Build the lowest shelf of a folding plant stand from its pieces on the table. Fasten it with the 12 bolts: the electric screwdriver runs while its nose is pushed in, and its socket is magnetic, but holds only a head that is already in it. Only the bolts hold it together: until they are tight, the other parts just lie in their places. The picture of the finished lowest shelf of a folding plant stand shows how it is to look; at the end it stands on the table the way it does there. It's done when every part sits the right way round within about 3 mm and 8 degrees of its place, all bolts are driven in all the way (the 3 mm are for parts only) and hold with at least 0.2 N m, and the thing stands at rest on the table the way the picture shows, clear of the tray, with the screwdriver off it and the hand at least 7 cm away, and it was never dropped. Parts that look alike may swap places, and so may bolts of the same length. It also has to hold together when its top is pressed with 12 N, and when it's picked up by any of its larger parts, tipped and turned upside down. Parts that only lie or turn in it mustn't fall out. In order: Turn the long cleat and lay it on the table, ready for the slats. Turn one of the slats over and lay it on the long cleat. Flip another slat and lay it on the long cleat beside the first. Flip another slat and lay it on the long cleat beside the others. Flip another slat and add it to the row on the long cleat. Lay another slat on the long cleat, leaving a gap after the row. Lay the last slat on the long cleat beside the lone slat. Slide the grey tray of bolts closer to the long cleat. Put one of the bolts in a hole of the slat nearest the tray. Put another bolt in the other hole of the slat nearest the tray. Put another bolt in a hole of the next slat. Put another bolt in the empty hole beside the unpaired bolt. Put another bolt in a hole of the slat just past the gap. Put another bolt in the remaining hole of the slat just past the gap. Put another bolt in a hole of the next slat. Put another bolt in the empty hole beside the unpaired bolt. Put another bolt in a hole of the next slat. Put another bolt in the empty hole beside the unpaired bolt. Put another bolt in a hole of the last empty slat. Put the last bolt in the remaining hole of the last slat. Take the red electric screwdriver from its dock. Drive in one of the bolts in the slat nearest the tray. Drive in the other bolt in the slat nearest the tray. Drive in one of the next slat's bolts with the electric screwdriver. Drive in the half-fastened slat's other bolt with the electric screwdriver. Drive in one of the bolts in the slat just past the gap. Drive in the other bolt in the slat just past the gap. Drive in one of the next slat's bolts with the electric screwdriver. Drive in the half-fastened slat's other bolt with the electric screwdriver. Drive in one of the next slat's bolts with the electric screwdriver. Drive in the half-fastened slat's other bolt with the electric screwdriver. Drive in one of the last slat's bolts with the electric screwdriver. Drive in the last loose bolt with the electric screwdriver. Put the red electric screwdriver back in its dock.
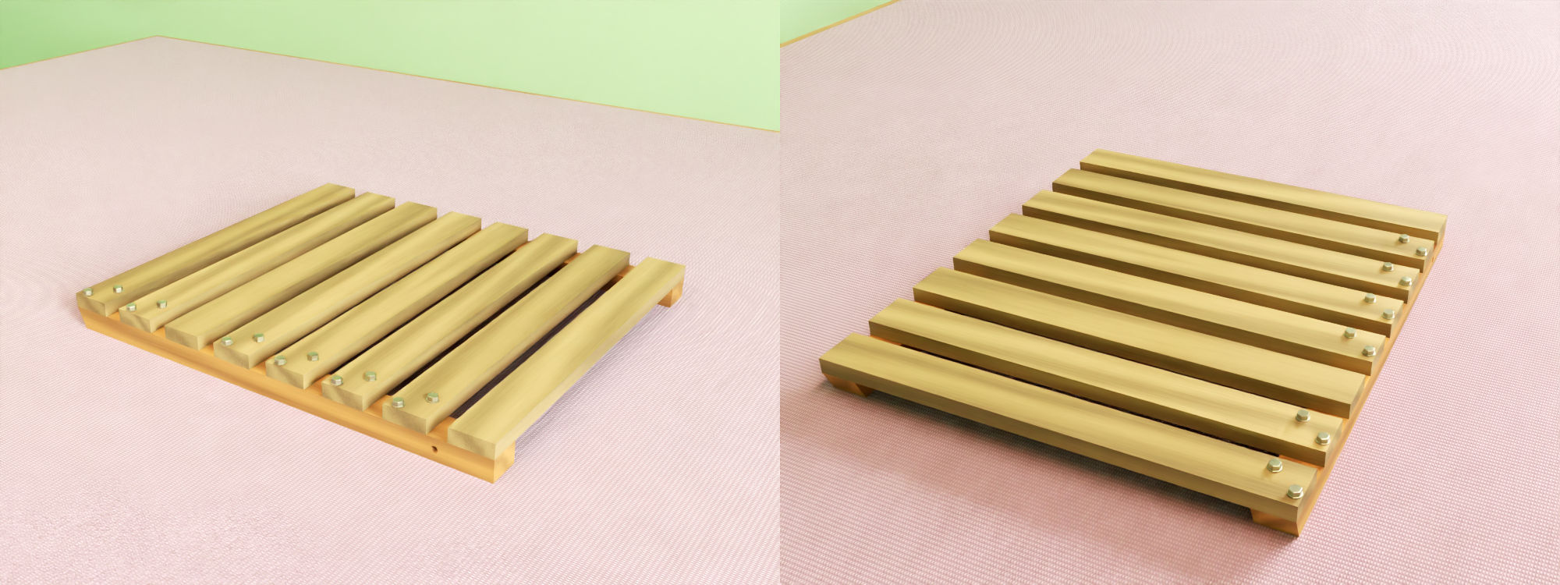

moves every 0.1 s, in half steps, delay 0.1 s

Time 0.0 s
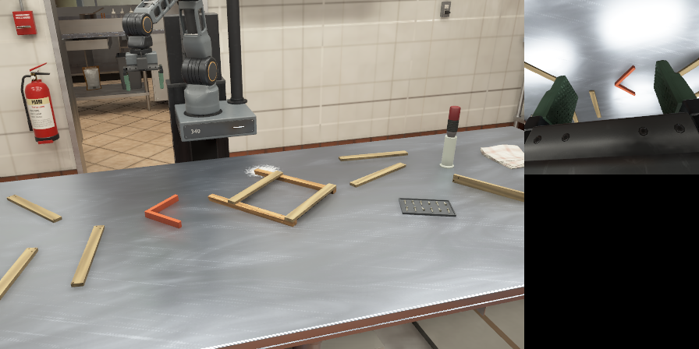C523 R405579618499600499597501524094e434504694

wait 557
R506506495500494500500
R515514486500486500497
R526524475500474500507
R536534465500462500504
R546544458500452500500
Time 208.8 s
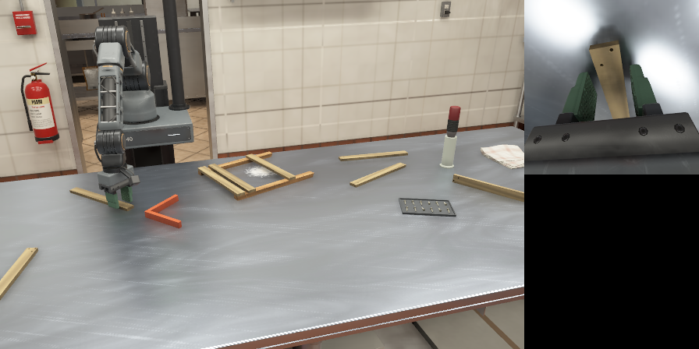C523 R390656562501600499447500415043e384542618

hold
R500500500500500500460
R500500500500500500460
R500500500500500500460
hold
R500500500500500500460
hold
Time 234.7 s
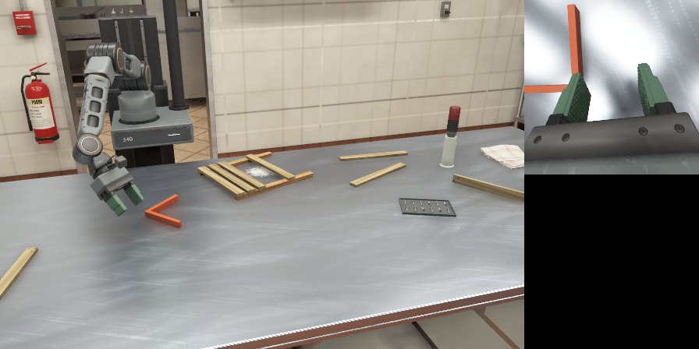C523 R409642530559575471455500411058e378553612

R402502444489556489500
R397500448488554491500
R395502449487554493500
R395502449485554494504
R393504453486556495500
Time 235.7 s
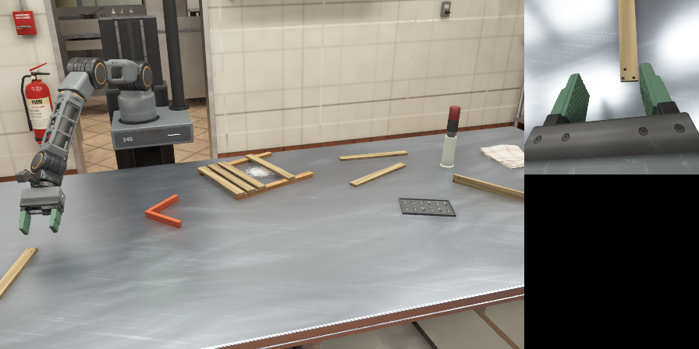C523 R353644503508556418400501491062e363564610

R488500494
R498500497500502500500
R502498499500500500503
hold
R500500500
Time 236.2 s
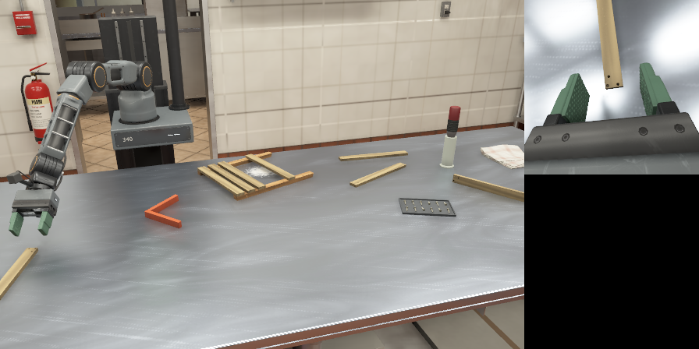C523 R349644501502554416400500498062e362566610

R500500500500500500494
hold
hold
R500500500500500500504
hold
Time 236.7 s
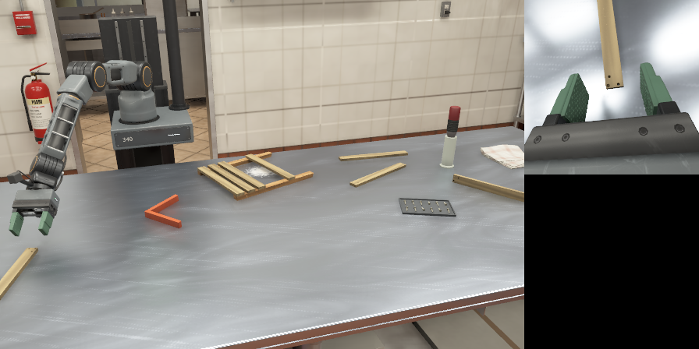C523 R349644501502554416400500498059e362566610

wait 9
R500500500500500500496
R501504494
R502510486500500500486
R502518473
R504524462500498500489
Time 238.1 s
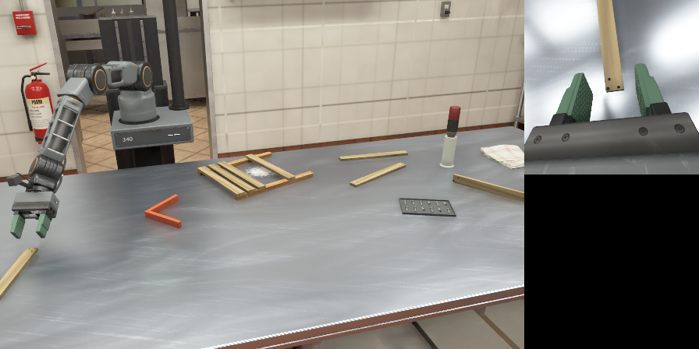C523 R349645499502554416400500498048e362569609

R502526466
R500526477
R500522487
R501520494
R500514497
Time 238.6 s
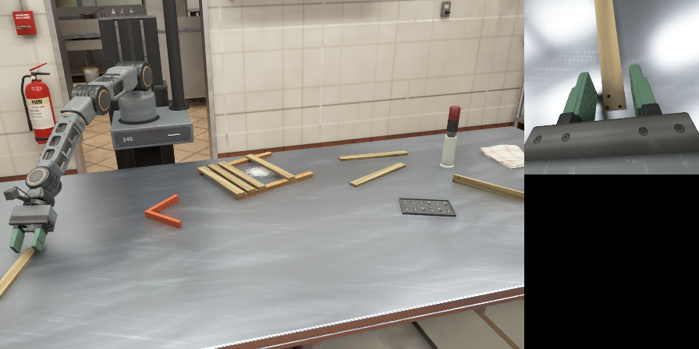C523 R350651492502554416400500498042e363585608

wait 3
R500500500500500500460
R500500500500500500460
R500500500500500500460
hold
R500500500500500500463
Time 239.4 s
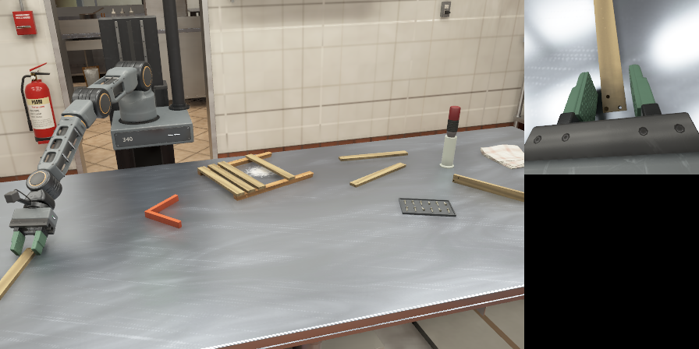C523 R350653492502553416400500498037e363587608

hold
hold
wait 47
R500494500
R500480500
R501460504
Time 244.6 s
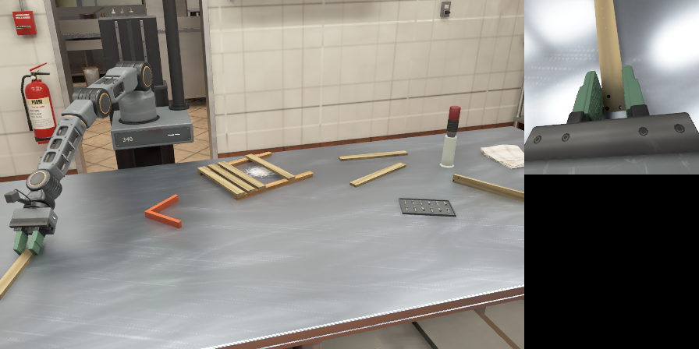C523 R350652492502554416400500498026e363587608

R499440516500494500500
R497440535500484500500
R492464569500468500500
R493488596500456500500
R492498607500452500500
